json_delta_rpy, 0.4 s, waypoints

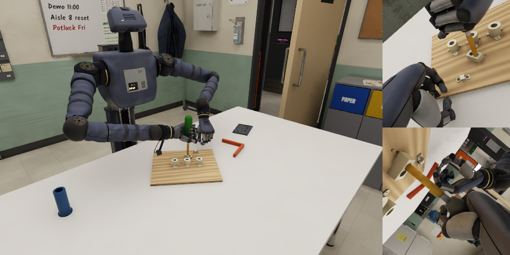R 504 89 133, 85 50 -12, -52 85 -12, 0, tips 37 65 102, 19 35 73, 6 33 72, -9 29 69, -21 28 68. L 423 175 40, -7 -16 -99, -91 41 0, 4, tips 18 -33 106, 18 -61 108, 6 -44 74, -10 -40 66, -21 -39 59. Camera 1186 -617 624, -66 63 -41, 69 73 0

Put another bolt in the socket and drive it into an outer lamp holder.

{"right": {"position": {"x": -2.4, "y": -0.6, "z": 1.6}, "rotation": {"roll": -0.4, "pitch": 0.0, "yaw": 0.0}, "thumb": {"thumb_x": -3.0, "thumb_y": 5.0, "thumb_z": -2.0}, "index": {"index_x": 2.9, "index_y": 11.0, "index_z": -18.0}, "middle": {"middle_x": 0.3, "middle_y": 9.0, "middle_z": -17.0}, "ring": {"ring_x": -1.3, "ring_y": 14.0, "ring_z": -19.0}, "little": {"little_x": -1.4, "little_y": 13.0, "little_z": -22.0}}, "left": {"position": {"x": -0.6, "y": -0.2, "z": 0.5}, "thumb": {"thumb_x": 0.0, "thumb_y": -0.1, "thumb_z": 0.0}, "index": {"index_x": -0.1, "index_y": 0.2, "index_z": -0.1}, "middle": {"middle_x": -0.1, "middle_y": -0.2, "middle_z": 0.3}, "ring": {"ring_x": 0.0, "ring_y": 0.4, "ring_z": -0.7}, "little": {"little_x": -0.2, "little_y": -0.4, "little_z": -0.4}}}
